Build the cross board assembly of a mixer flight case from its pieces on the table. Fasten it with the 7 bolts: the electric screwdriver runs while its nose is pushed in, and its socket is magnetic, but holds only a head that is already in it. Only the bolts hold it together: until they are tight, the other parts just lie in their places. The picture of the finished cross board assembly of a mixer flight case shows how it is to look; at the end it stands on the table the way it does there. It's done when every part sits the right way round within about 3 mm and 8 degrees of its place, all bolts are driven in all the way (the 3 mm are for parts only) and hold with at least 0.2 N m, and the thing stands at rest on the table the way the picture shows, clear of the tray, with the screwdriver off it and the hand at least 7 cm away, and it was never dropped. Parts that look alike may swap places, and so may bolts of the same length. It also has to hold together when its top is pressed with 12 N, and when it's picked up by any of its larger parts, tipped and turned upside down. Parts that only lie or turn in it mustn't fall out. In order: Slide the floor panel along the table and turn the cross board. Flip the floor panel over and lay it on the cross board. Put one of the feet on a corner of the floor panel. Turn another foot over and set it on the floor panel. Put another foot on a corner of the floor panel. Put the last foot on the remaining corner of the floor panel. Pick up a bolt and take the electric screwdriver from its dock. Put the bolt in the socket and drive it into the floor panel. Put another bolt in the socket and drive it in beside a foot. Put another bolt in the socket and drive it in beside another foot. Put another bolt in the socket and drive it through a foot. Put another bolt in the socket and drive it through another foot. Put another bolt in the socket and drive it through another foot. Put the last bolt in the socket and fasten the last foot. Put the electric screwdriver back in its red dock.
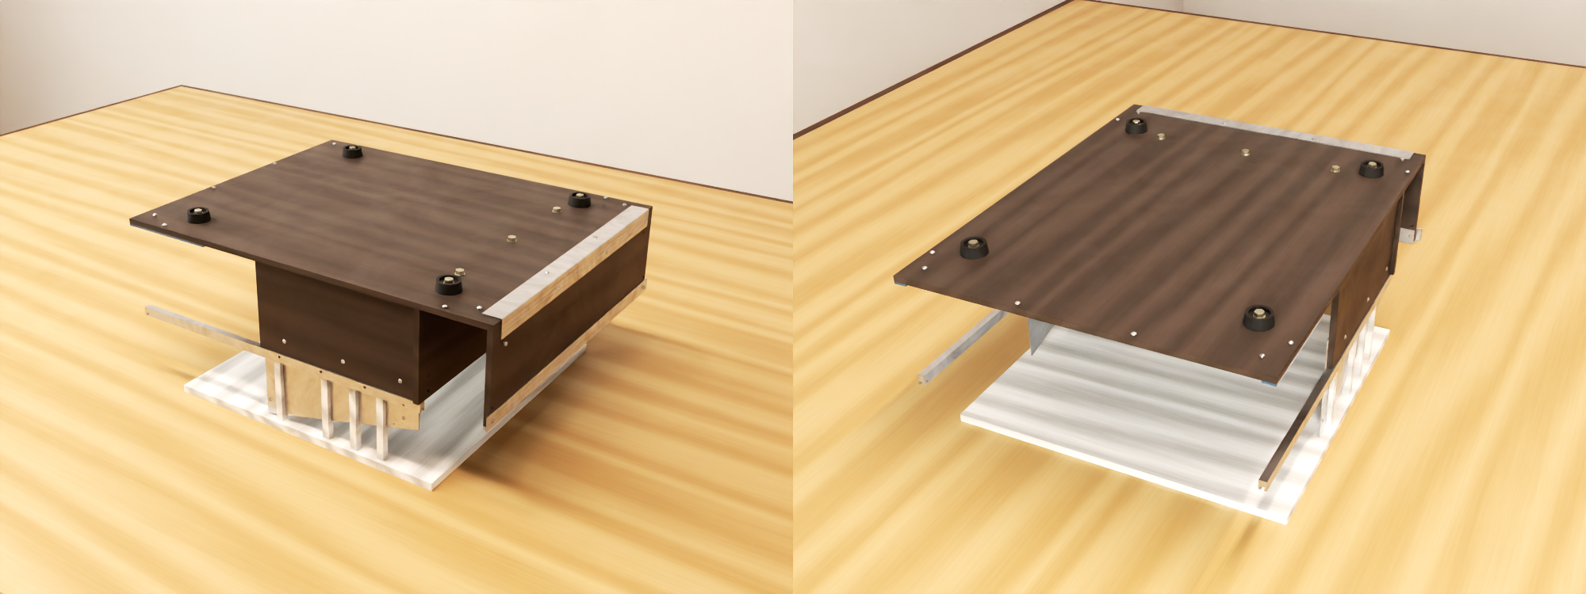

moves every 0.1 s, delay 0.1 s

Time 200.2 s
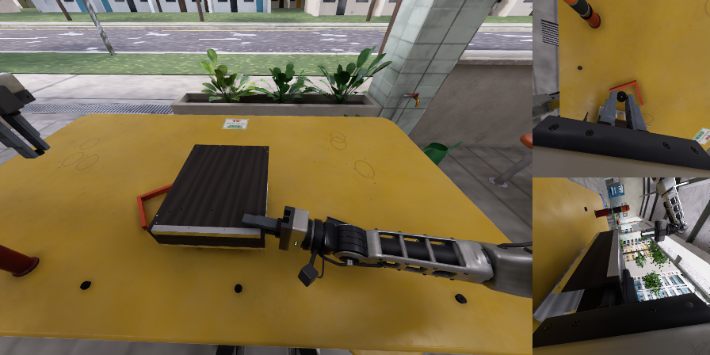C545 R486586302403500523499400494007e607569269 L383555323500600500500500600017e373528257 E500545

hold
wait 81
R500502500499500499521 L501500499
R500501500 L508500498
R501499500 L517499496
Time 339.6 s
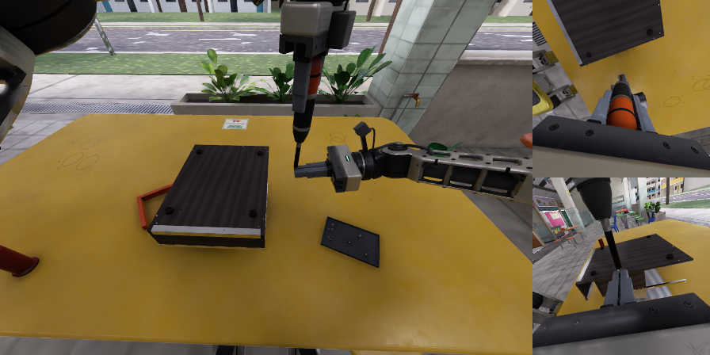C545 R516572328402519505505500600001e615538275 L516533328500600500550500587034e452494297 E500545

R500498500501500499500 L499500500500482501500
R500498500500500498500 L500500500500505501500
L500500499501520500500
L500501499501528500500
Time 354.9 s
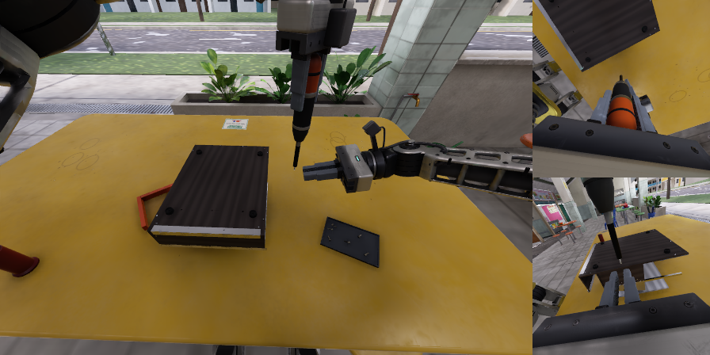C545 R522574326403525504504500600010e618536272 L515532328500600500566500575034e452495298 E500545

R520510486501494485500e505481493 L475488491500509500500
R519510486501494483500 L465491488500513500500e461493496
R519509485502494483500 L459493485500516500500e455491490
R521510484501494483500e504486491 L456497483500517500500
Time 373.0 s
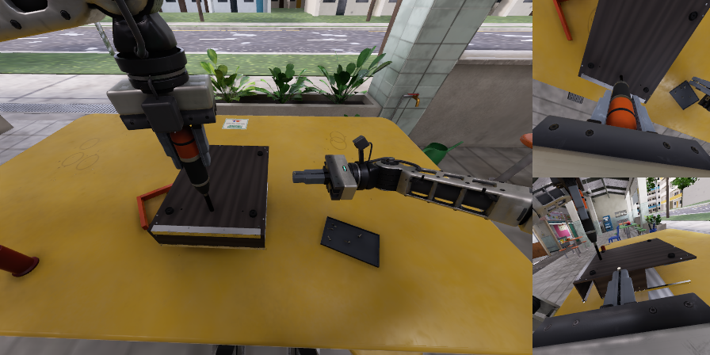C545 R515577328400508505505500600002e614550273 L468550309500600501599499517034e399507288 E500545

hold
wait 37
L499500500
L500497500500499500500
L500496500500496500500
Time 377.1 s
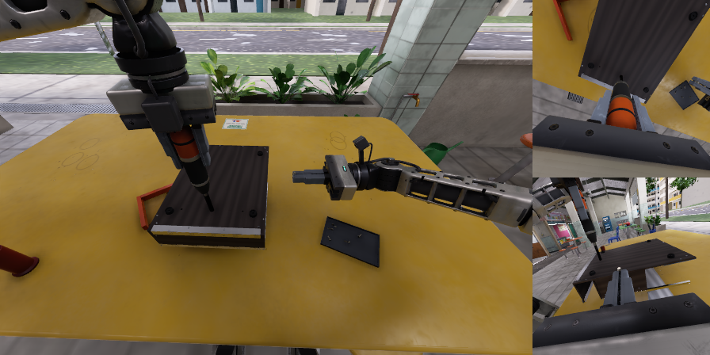C545 R515577328400507505505500600002e614550273 L468550309500600501599499516034e399507288 E500545

L500493500500494500500
L501483500500495500500
L504473501
L517472506
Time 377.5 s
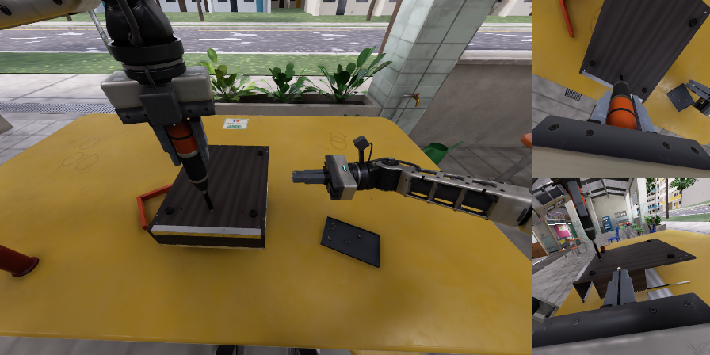C545 R515577328400507505505500600002e614550273 L468547309501600501597499523034e400505287 E500545

L532475512500502500500
L541479516
L543481517500502500500e544484513
L543485517501502500500
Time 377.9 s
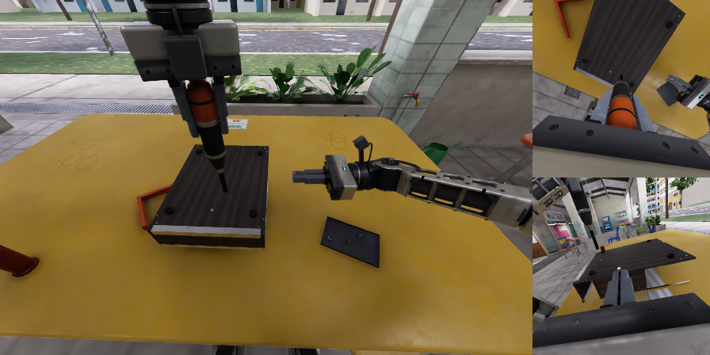C545 R515577328400507505505500600002e614550273 L479536314500600500598500522034e412499293 E500545

L545489517501502500500
L546496518501502500500
L546502519500502500500
L541504517
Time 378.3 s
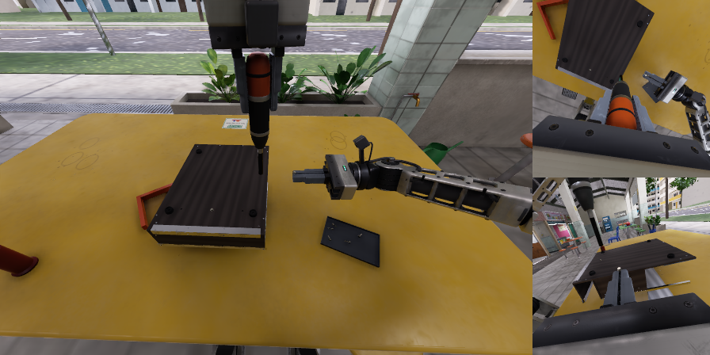C545 R515576328400507505505500600002e614550273 L499531321500600500598500519034e433495297 E500545

L535504513501501499500
L525503509501501499500
L516502506
L508500504
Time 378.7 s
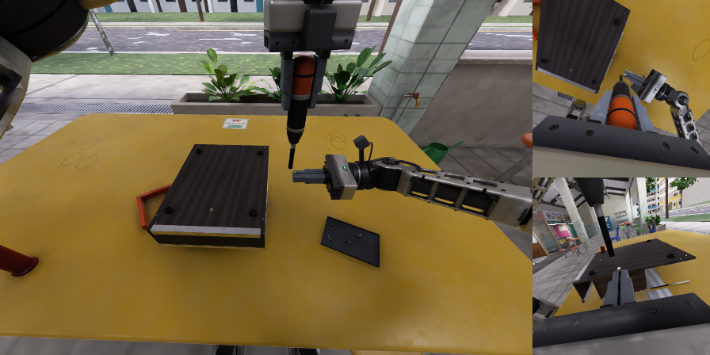C545 R515576328400507505505500600002e614550273 L514533327500600501599500517034e450496299 E500545

hold
hold
hold
hold
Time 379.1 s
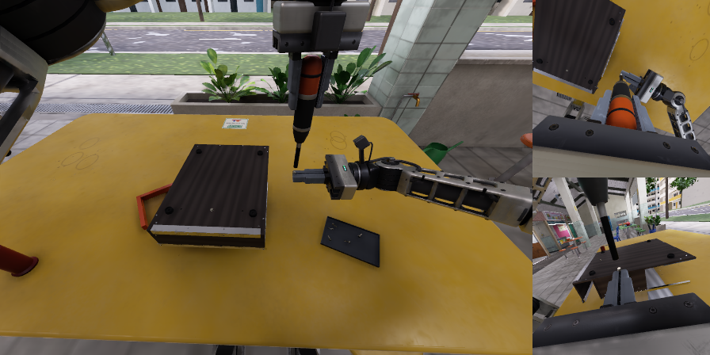C545 R515576328400507505505500600002e614550273 L516533328500600501599500517034e452497298 E500545

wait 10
R500498500
R500493499
R501489499
R500490499
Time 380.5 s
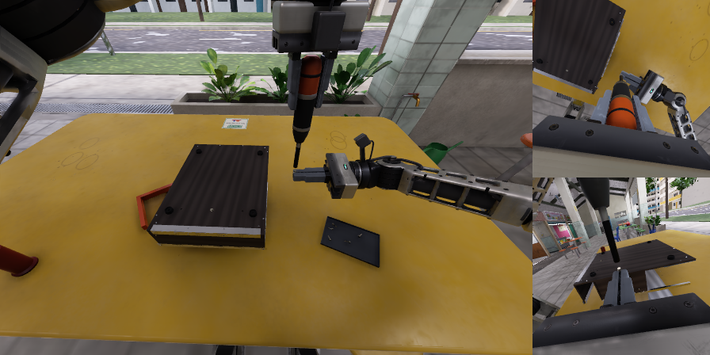C545 R515574328400507505505500600002e615549273 L516533328500600501599500517034e452497298 E500545

R500492499
hold
hold
hold
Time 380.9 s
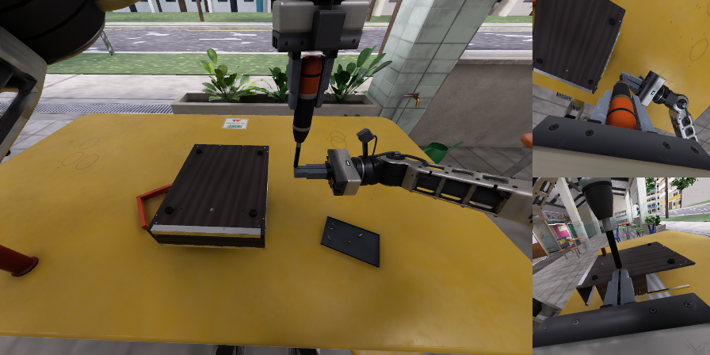C545 R515572327400507505505500600002e615548272 L516533328500600500599500517034e452497298 E500545

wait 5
R499499500
R498500500
R498500500 L500500500
R498500500
hold
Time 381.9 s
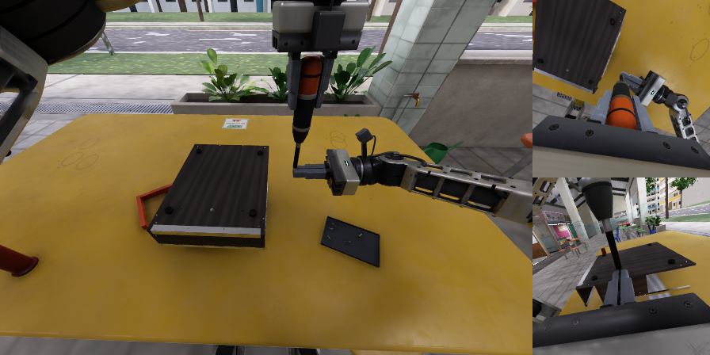C545 R515572328400507505505500600002e615548273 L516533328500600500599500517034e452497298 E500545

R498499500
hold
R499499500500500499500
R501499500500500495500
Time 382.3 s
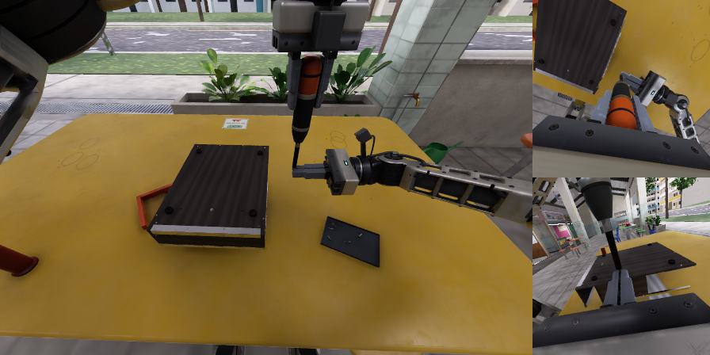C545 R514572328400507505505500600002e615548273 L516533328499600501599501517034e452497298 E500545

R503499500500500492500
R503499500500500493500
R503499500499500494500 L500500500500497499500
L500500500500484500500
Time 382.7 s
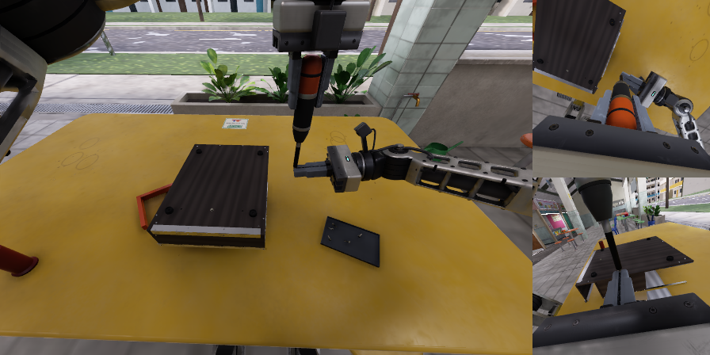C545 R515572328402517505505500600002e616544273 L516533328500600501598500517034e452496298 E500545

R500499500 L499500500500471500500
L499500500500464500500
L499499500500460500500e500492495
Re500497501 L500499500500458500500
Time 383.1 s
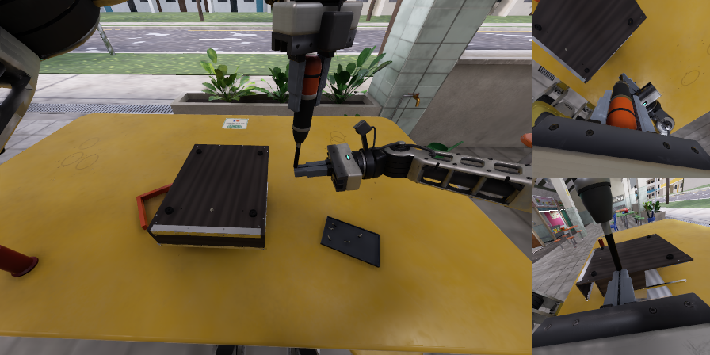C545 R516572328402519505505500600001e616543273 L516533328500600500582500557034e452496298 E500545

L500498500501458501500
L500498500501458500500
L500499500500465500500
R500500499500500499500 L500499500500487500500
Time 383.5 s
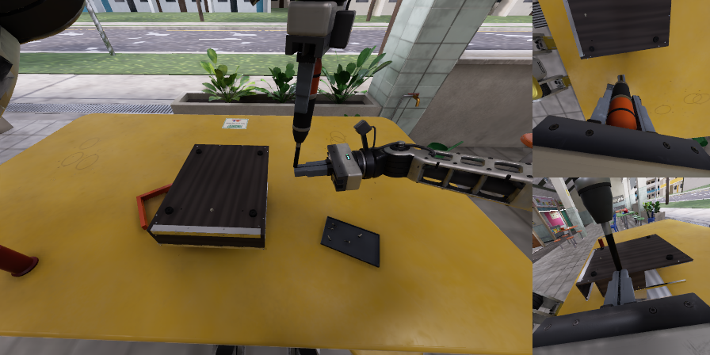C545 R516572328402519505505500600001e616542274 L516533328500600500533500594034e452492296 E500545

R500500500500500498500 L500498500501509500500
R500500500 L500498500501523500500
L500499500500529500500
L500499500500534500500
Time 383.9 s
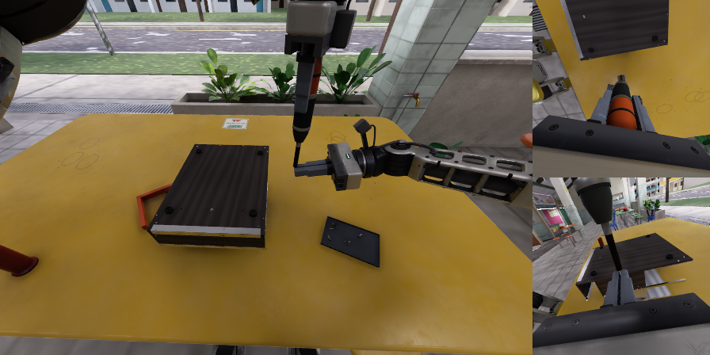C545 R516572328402521505505500600002e616541274 L516533328500600501547500588034e452493296 E500545

L500499500500538500500
L500499500500541500500
L500499500500537500500
L500499500500521500500
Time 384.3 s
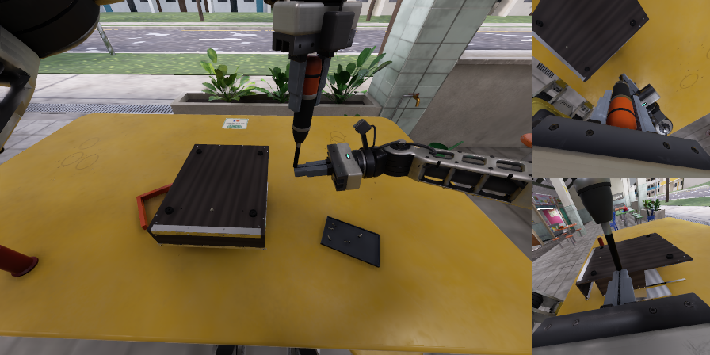C545 R516572328402521505505500600001e616541274 L516533328500600501587500549034e452495298 E500545

hold
hold
hold
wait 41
R500501500500500500514
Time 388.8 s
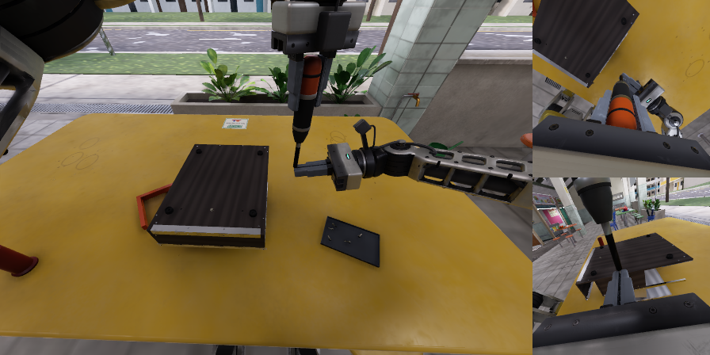C545 R516572328402521505505500600002e616541274 L516533328500600501592500539034e452496298 E500545

R500501500500500500508
hold
hold
R503499499
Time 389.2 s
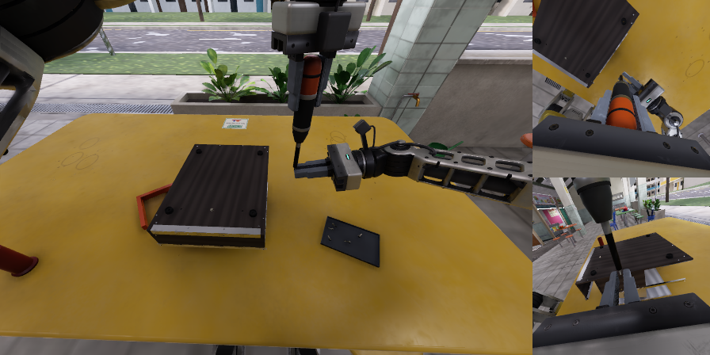C545 R516572328402521505505500600009e616541274 L516533328500600501592500539034e452496298 E500545

R511499498
R515501497497500499500 L500495499
R513504494492500498500 L498488498500501500500
R507506491488499497504 L491485497
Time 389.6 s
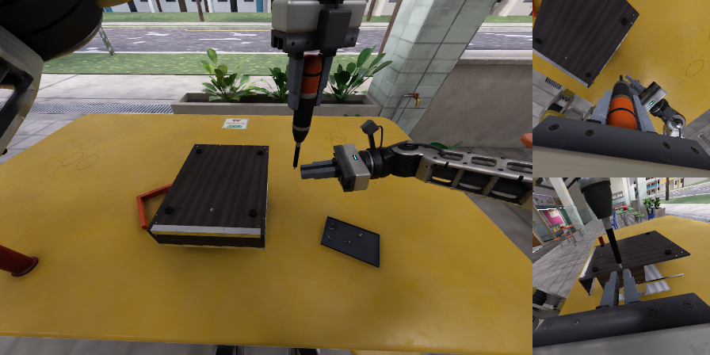C545 R520572327403522504505504600009e618541271 L516532328500600501592500538034e452496298 E500545

R502508488485499496500 L478487494500502500500e478491497
R500510487483500495497 L465490491500503500500
R499509487482500494500 L456492489500504500500e454488492
R499509488482500494500 L452494488500505500500
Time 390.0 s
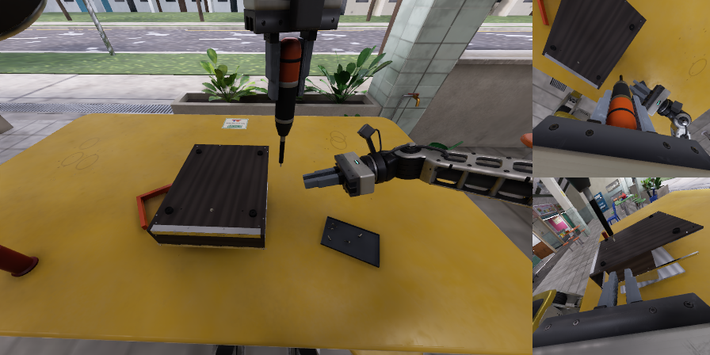C545 R521576322404528498506526596010e618538271 L505528325500600501594500535034e443493297 E500545

R499509488482501494500 L451495488500505500500e451496488
R500509488482502493500 L451498488499505500500
R501509489483502493500 L452503487499505500500
R502509489483502492500 L452509487500505500500
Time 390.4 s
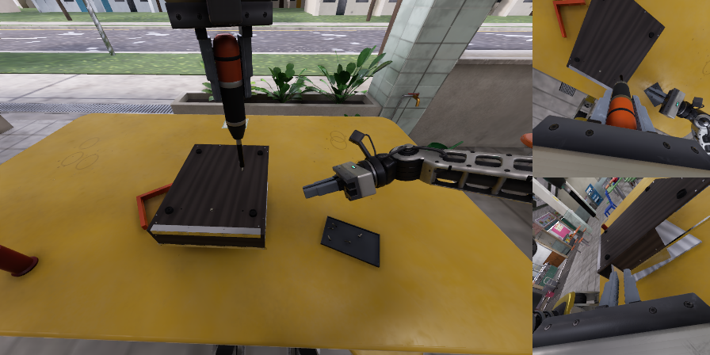C545 R521580317407536491511550586010e618536272 L484527320501600501596499528034e422491292 E500545

R502509489483503492500e498489504 L453515488500504501500
R502509490484503492500 L455518488499504501500
R503509491484504492500 L456518488499505500500
R503509491484504491500 L459517489500505500500e464518477
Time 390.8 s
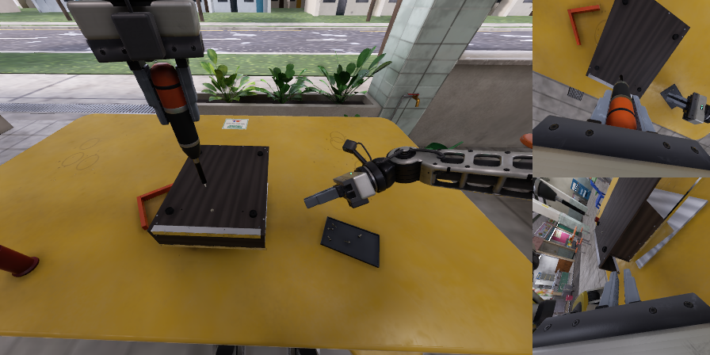C545 R522584312411544485522568570010e617532273 L464534314500600501598500521034e403498286 E500545

R503509490484505490500 L465515490500503500500
R503509490485505490500 L475514492500502501500
R504509492485506490500 L486514496
R504510492485506490500e496489505 L495511499
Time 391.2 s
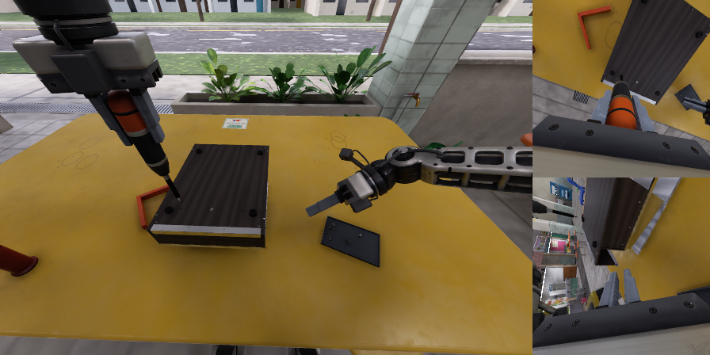C545 R523587308417552480537578551010e617528274 L450541310500600501599500517034e390505277 E500545

R505510492486507490500 L499505500
R505509493487507490500e500498500
R505508494487508490500e501503499
R506509494487509489500e501502500
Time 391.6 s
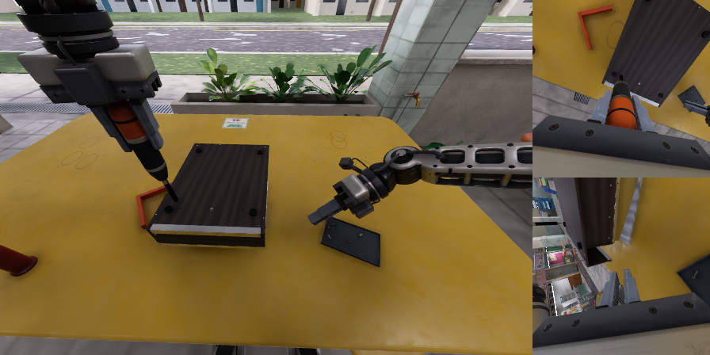C545 R525591305423560477553580529010e616525275 L450543310500600501599500517034e388506276 E500545

R506509495487509489500e500500500 Le500498499
R507510495488509489500
R507510495488510489500e500502499 L500500500499501500500
R507507495489510489500e501502499
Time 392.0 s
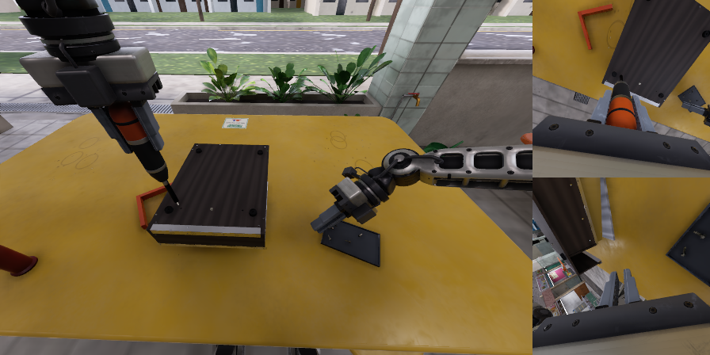C545 R528595303430567475568573506010e616525275 L450543310500600501599500517034e388506276 E500545

R507509495489511489500e501503499
R507508497490511489500
R508509497490512489500e500500500
R508507497491512489500
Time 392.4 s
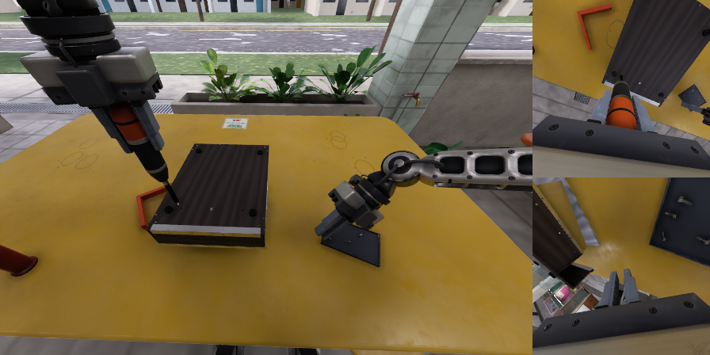C545 R531599301438574475578560483010e616526275 L450543310500600500599500516034e388506276 E500545

R508508497491512489500e501502499
R507508498491513489500
R508507499492514489500e500501499
R508506499493514489500e501502499 Le500499499
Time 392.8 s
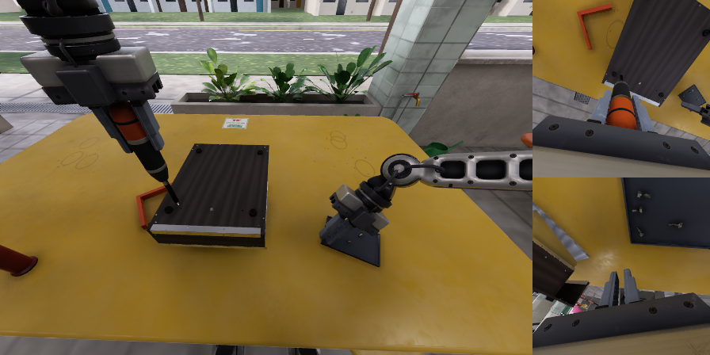C545 R535603300446580475581543461010e616526275 L450543310500600500599500516034e388506276 E500545

R508506499493514489500
R508506500494514490500
R507507500495514490500e500500500
R507505501495515490500e501504499
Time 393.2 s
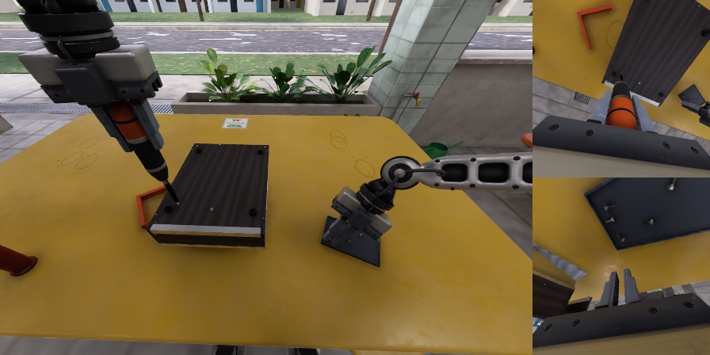C545 R538605300454586478576526441010e616525275 L450543310500600501599500516034e388506276 E500545

R508505501495516490500
R509505502496516490500
R508506502496516491500e501503499
R508504502497516491500
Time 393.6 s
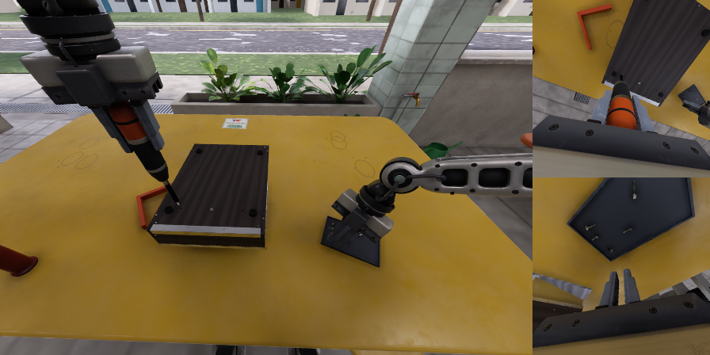C545 R542608301462591482563511423010e616526275 L450543310500600501599500516034e388506276 E500545

R509504502497516491500
R508503503498517491500
R508504503499517492500
R508503504499517492500e502504498
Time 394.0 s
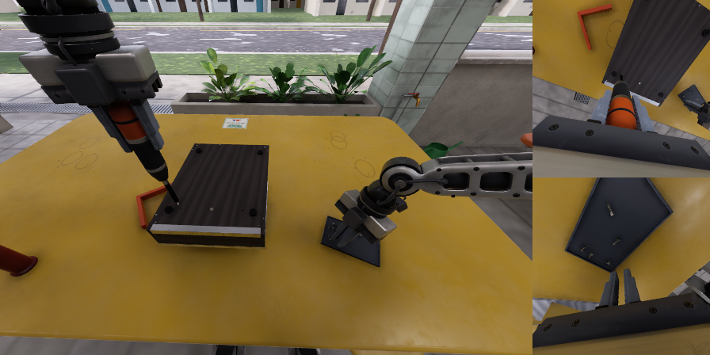C545 R545609302471595487542501409010e616526275 L450543310500600500599500516034e388506276 E500545

R508502504499517493500
R507502504500518493500
R507502505501518493500
R507502505501518494500
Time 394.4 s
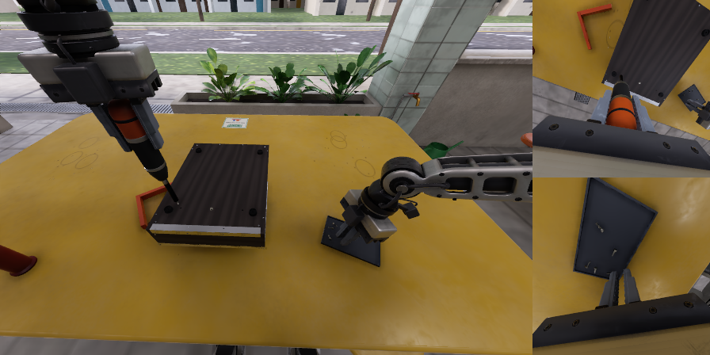C545 R548610304478597493517497402010e617526274 L450542310500600500599500516034e388506276 E500545

R507501504501517494500
R507501504501516495500
R506501504501514496500
R505501503501511496500e501505499
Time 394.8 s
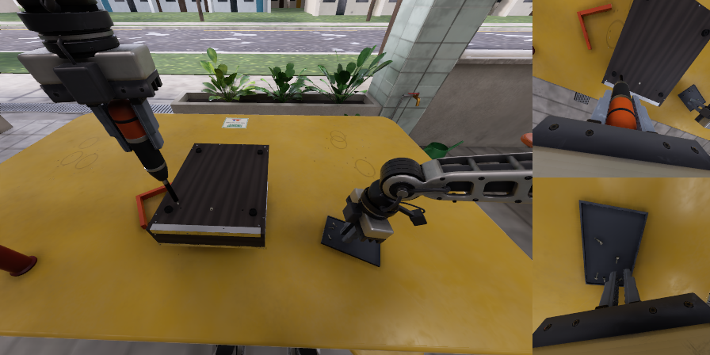C545 R551611306485599499492498400010e616526274 L450542310500600500599500516034e388506276 E500545

R504501502501508497500
R503500501501505498500
hold
R500500500
